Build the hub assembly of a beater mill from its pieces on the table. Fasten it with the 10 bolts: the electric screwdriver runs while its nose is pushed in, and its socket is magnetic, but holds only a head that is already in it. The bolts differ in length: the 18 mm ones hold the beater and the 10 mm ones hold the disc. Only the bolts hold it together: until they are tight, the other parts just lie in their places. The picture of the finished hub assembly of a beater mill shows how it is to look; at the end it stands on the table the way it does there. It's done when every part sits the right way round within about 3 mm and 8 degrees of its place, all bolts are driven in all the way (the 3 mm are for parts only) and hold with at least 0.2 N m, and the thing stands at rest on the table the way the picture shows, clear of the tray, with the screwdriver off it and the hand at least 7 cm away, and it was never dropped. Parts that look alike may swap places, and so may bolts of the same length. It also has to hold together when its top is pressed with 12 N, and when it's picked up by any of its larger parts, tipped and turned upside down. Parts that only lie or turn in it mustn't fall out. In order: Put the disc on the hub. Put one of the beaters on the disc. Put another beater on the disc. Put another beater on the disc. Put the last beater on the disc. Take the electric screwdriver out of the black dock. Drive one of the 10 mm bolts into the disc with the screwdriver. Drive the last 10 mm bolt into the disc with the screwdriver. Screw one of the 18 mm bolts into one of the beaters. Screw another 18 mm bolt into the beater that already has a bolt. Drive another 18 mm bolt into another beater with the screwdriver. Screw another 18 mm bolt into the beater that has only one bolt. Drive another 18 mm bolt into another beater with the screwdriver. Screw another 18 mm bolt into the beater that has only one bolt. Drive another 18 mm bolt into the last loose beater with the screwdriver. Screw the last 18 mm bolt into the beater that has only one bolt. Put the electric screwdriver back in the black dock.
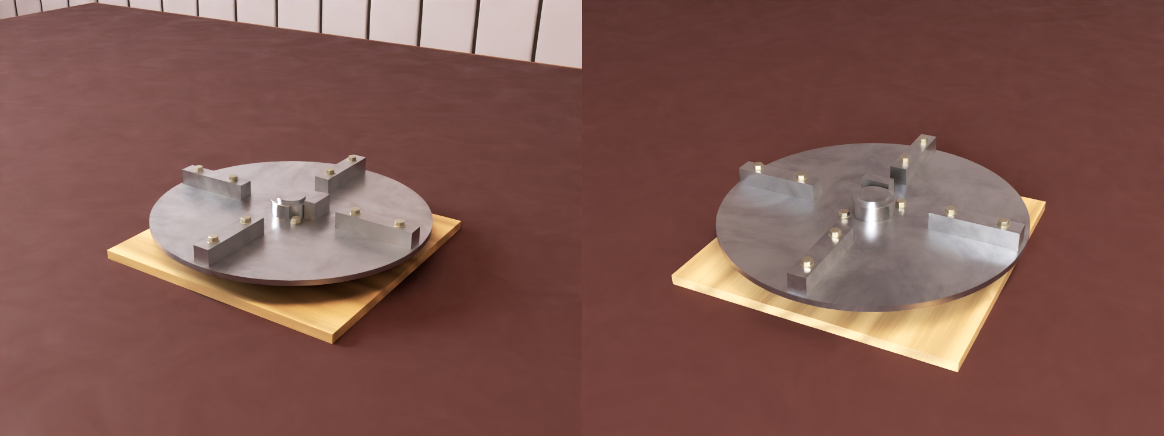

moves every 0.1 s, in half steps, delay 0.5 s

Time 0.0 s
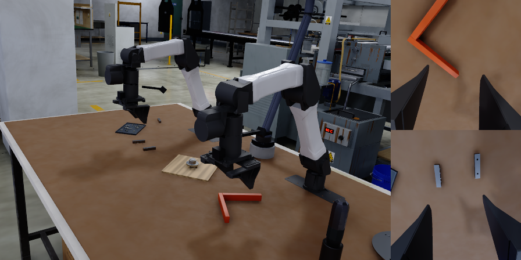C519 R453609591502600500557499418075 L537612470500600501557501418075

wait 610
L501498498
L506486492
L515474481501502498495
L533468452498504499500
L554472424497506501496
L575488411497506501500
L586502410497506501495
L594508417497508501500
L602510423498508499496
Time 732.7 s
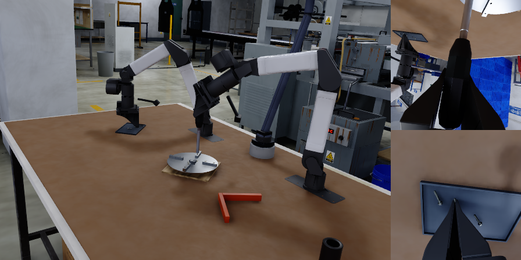C519 R442635648502600500518500402002 L506586561422554532461500408028

L545596479485500465500
L553606476482500461500
L559612475481500458500
L561616471
L561614471481500456500
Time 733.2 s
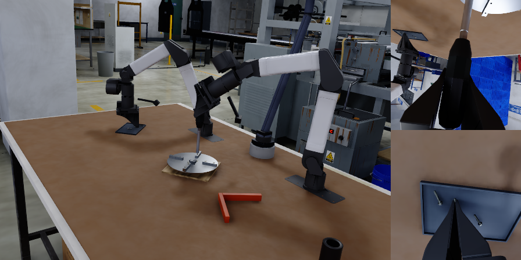C519 R442635648502600500518500402002 L506587561423554533461500408028

hold
L559614475
hold
hold
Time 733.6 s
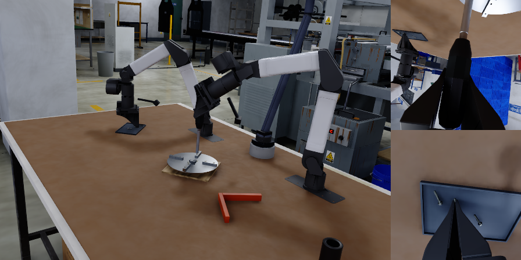C519 R442635648502600500518500402002 L507587561423554533461501408028

L559616475
L543588480485500465500
L510526490493498487500
L494492499498500499500
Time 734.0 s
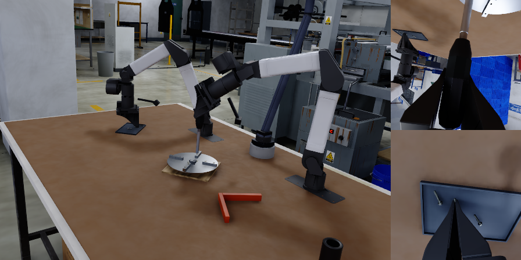C519 R442635648502600500518500402002 L507588561423554533461500408028

L491490500500500500500
L492492502
hold
hold
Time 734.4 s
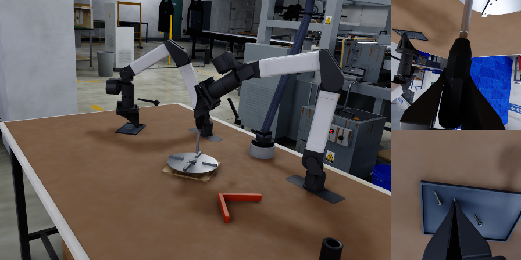C519 R442635648502600500518500402002 L506587561422554533461500408028

hold
hold
hold
hold
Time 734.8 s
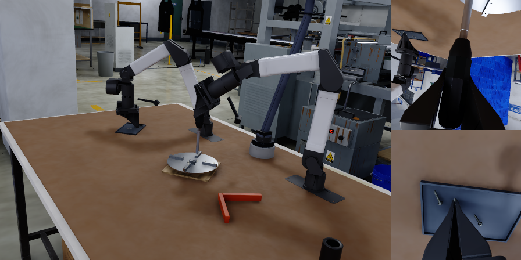C519 R442635648502600500518500402002 L506586561422554532461500408028

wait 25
R505512498 L497498501500500500500
R503490499500488500500 L515534497496500486500
R501468498501474503500 L535578489490500472500
R502466501501448503500 L549606481487500461500
R500474500500424504500 L560628473482500454500
R494484499500406504500 L566636474481500451500
R496492498501400503500 L567640472479500450500
R493496496502404501500 L566638470
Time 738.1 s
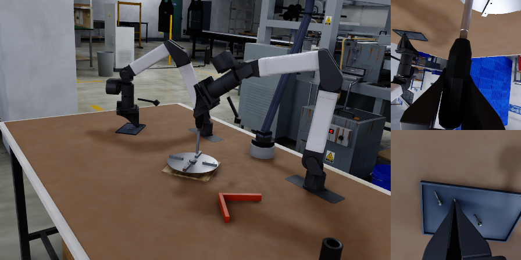C519 R442634648503600500521500402002 L506587561423554533461500408028

R491500495502412501500
R494510494501432498500 L567638472480500448500
R498520495502454496500
R499522497501476498500
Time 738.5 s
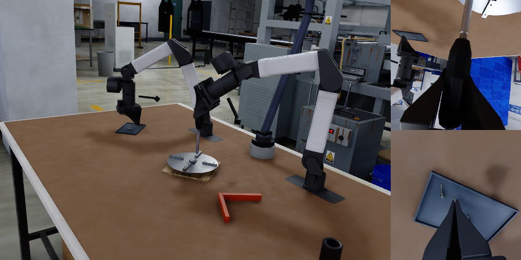C519 R442631648502600501560500420002 L506588561423555533461501408028

R499520497 L565636471
R501516498
R503512499501496498514
R504510500502496496508
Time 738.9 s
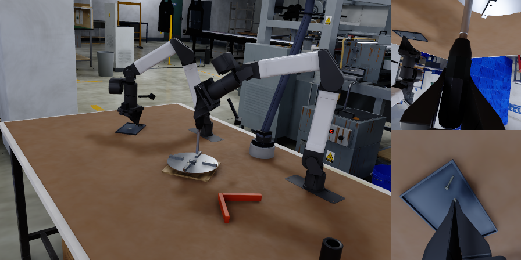C519 R441633648503600502590498457002 L506588561423554533461501408028

hold
hold
hold
hold
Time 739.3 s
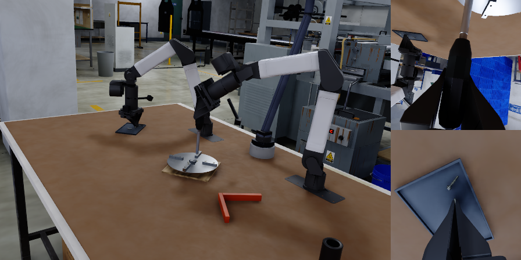C519 R441635647502600502593499462003 L506589561423554533461501408028

hold
hold
hold
hold
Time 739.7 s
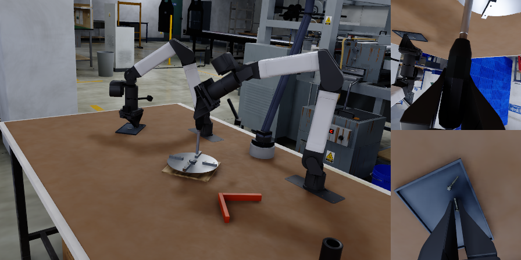C519 R441635647502600502593499463009 L506589561423554533461501408028

hold
hold
hold
hold
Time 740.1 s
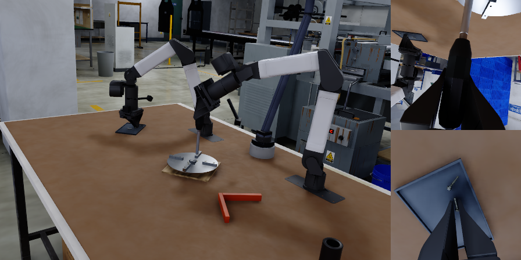C519 R441635647502600502593499463009 L506589561423554533461501408028

hold
hold
hold
hold
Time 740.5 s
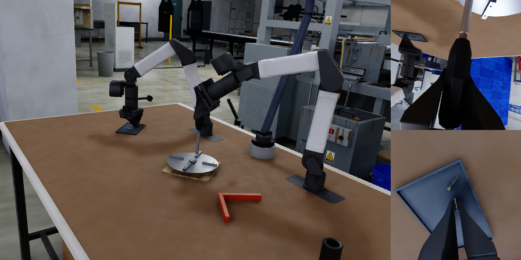C519 R441635647502600502593499463009 L506589561423555533461501408028

hold
hold
hold
hold
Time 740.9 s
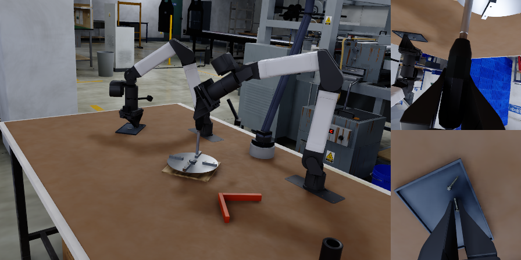C519 R441635647502600502593499463009 L506589561423555533461501408028

hold
R504502500501500498500
R504478502502506501500
R505458503501520503500
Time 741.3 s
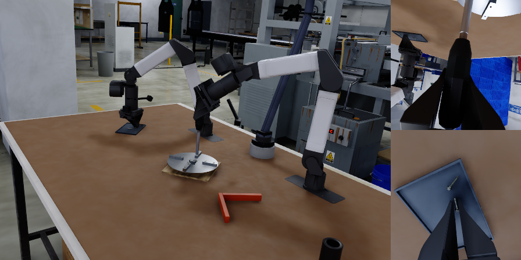C519 R441635647502600502593499463009 L506589561423555533461501408028

R517458502500548504500
R524470502499576506500
R529482502499594506500
R528490499500602504500
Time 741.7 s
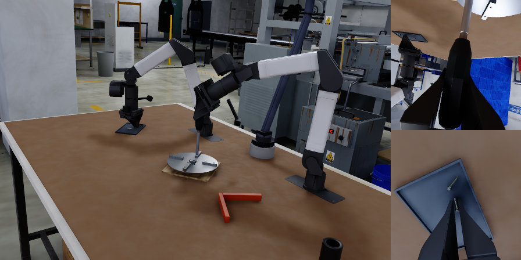C519 R441635648502600502593499463009 L506589561423555532462501408028

R528492494501604503500
R526496489499604502500
R524496485499604502500
R517496484499604502500
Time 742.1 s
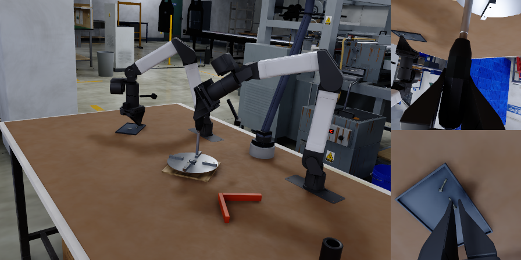C519 R445631648503600501578499437009 L506589561423555532462501407028

R511496483499604502500
R504498484499602502500
R499498486501602503500
R492500489501604503500
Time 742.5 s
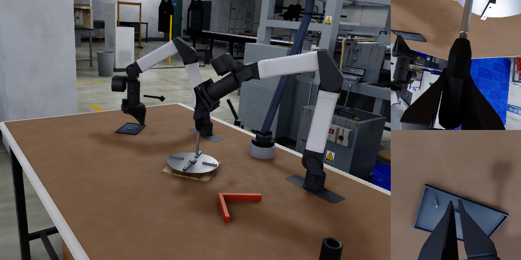C519 R449630646502600501527500404009 L506589561423555532462501407028

R487498491501604503500
R482500495499604502500
R479498500499602502500
R478498504499602502500
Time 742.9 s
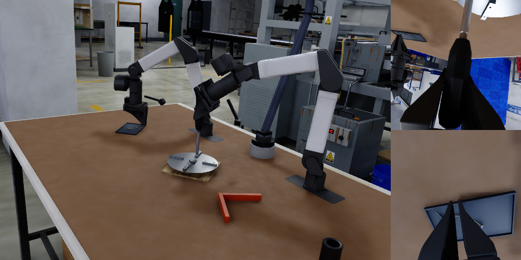C519 R451630644502600500467501405009 L506589561423555532462501407028

R475496509501602503500
R472496514501602503500
R474496518501598503500
R477496522499588502500
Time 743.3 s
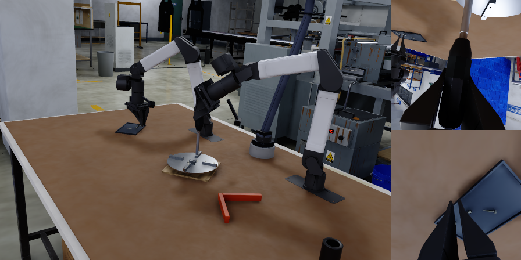C519 R449631642502600500419501442009 L506589561423555532462501407028

R483498518499568502500
R487498516499548502500
hold
R498496504499512502500
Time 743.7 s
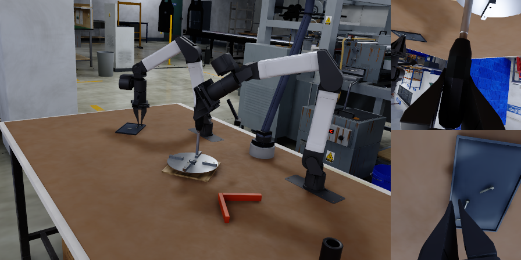C519 R444631644502600500400502498009 L506589561423555532462501407028

hold
hold
hold
hold
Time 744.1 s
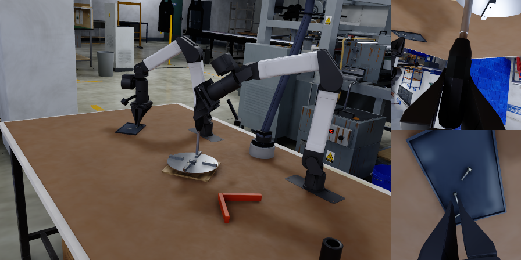C519 R442631647502600499406502535009 L506589561423555532462501407028

hold
hold
hold
hold
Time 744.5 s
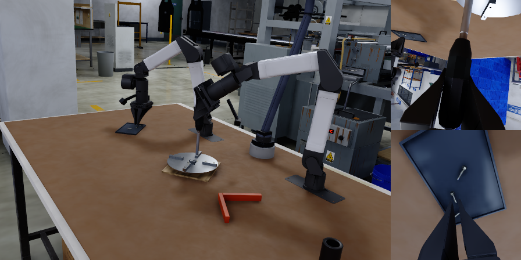C519 R441631647502600499407502537009 L506589561423555532462501407028

hold
hold
hold
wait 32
R502498501499500502500
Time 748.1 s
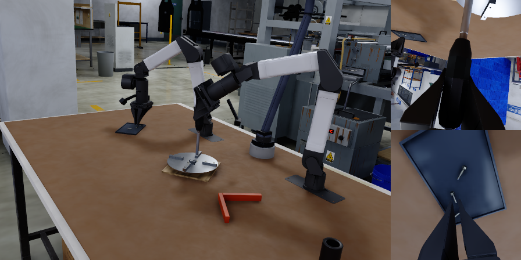C519 R441631647502600499407502537009 L506589561423555532462501407028

R505508496501490498500
R507518495502482496500
R507524495502482496500
R507526495502486496500
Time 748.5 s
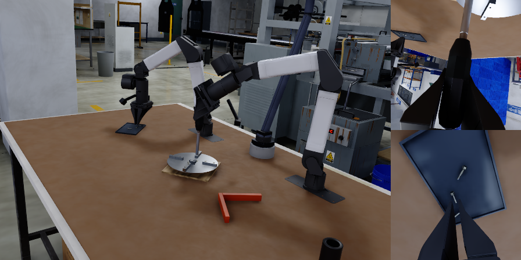C519 R441631647502600499407502537009 L506589561423555532462501407028

R507526495500490496500
R506524497
R505522498
R504520497501498498500
